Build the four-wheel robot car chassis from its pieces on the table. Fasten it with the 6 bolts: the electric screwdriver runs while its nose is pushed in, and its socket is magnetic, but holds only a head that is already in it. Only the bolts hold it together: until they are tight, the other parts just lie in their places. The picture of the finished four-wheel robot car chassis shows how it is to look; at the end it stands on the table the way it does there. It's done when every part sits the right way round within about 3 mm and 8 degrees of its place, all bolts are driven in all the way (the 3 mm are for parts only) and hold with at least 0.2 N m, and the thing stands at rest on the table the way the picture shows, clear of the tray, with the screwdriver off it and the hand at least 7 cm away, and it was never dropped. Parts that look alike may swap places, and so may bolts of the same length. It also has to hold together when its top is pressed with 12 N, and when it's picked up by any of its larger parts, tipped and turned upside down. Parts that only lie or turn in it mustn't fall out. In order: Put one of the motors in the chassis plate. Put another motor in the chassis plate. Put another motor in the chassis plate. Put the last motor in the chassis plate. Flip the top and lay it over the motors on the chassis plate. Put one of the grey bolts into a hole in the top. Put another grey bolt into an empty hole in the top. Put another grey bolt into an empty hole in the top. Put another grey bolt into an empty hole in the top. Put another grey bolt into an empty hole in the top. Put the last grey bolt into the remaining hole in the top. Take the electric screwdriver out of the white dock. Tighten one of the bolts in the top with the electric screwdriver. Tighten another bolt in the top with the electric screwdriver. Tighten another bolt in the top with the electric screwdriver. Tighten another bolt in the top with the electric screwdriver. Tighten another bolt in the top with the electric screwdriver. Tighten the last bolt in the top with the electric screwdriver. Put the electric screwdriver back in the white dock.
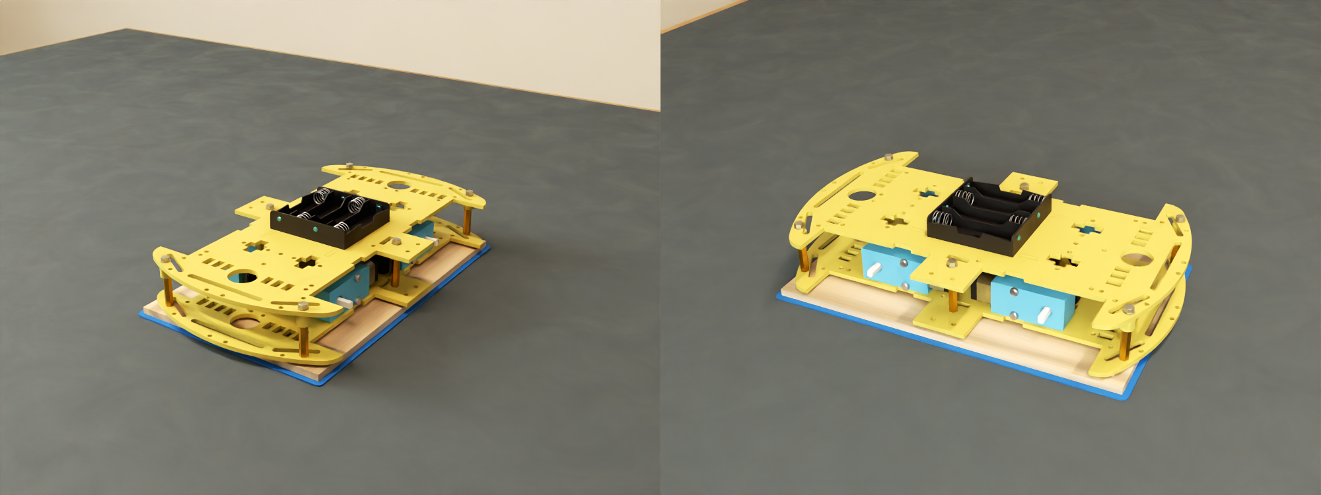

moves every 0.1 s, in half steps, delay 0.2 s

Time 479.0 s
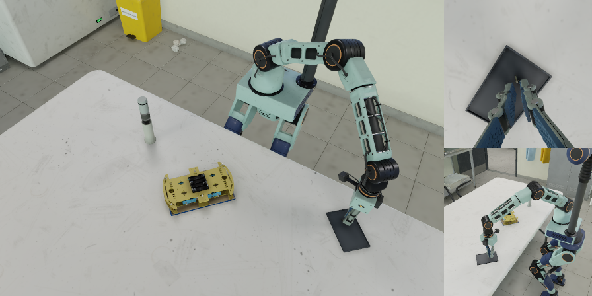C551 R616761385501600501549499587011e594649458

R500506500
R500504500
R500504500500500500494
R500504500500500500494
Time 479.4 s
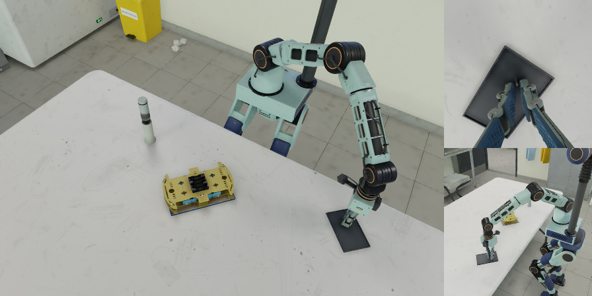C551 R616763385501600501550499587011e594650458

hold
hold
hold
hold
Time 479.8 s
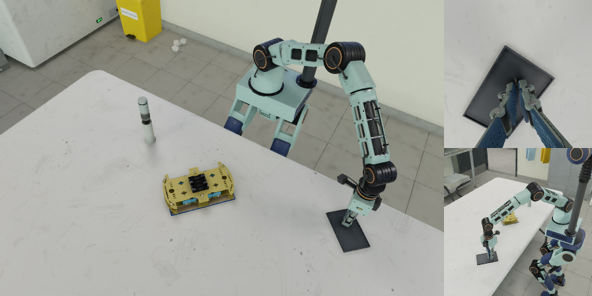C551 R616763385501600500550499587006e594650458

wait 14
R500498500
R500492500
R500480500
R495470502
R483466507498500495500
R466470509497498492500
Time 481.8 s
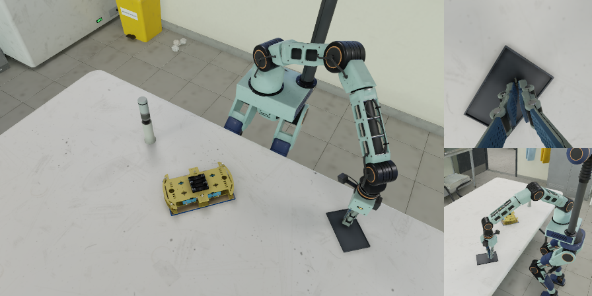C551 R616760385501600501550499587006e593648459

R446476512496496486500
R432484518494496481500
R418488522494494477500
R409490522494494477500
